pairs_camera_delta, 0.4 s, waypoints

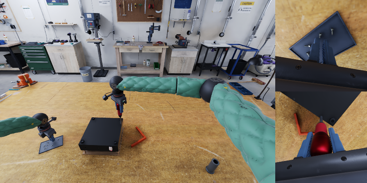R -125 125 821, 0 84 54, -70 -39 60, 35. L -637 358 886, -1 84 55, 92 22 -33, 8. Camera 1575, 0 -84 -54

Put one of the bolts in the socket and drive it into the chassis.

R: position x=+0 y=+4 z=+2 rotation rx=+0.2 ry=+0.1 rz=+0.2 grip=-10 | L: position x=+0 y=+0 z=+0 rotation rx=+0.0 ry=+0.4 rz=-0.1 grip=+1
